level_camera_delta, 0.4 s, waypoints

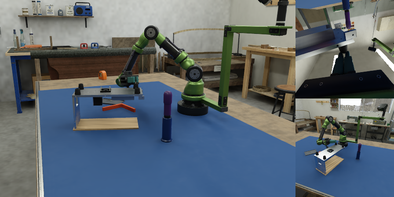R -60 268 1282, 37 -22 -90, 93 2 38, 6. Camera 473, 0 27 96, 100 -1 0

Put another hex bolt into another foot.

R501502500502500501499
